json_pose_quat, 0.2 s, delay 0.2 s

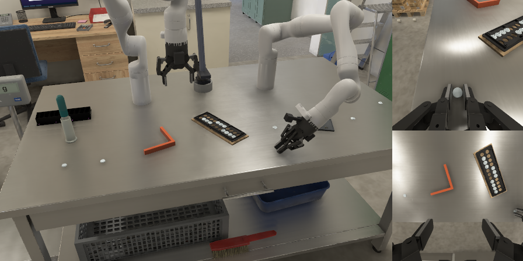R 503 -205 291, 0 0 -100, 0 100 0, 85. L 624 164 26, -7 -70 -71, -99 11 0, 21. Camera 1579 -364 778, -82 17 -54, 21 98 -2
{"right": {"position": [0.503, -0.205, 0.291], "rotation": [0.001, 0.000, -1.000, 0.000], "gripper": 0.085}, "left": {"position": [0.624, 0.164, 0.026], "rotation": [0.284, 0.618, -0.687, 0.256], "gripper": 0.021}}

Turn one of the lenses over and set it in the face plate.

{"left": {"position": [0.624, 0.164, 0.024], "gripper": 0.017}}
